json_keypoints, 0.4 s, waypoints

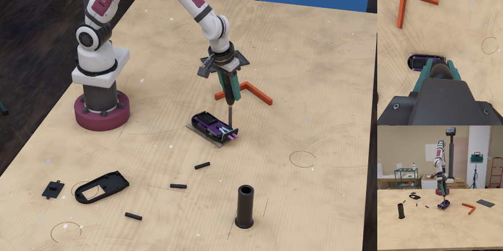R 407 -4 156, 15 23 -96, 85 -52 1, 32. Camera 686 -1460 1160, -21 77 -60, 96 26 -1
{"arm": {"points": [388.6, -31.8, 271.2, 384.9, 10.0, 155.7, 429.5, -17.4, 156.3]}}

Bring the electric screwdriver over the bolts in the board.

{"arm": {"points": [388.9, -31.6, 270.4, 389.1, 7.4, 154.9, 425.4, -14.8, 155.3]}}
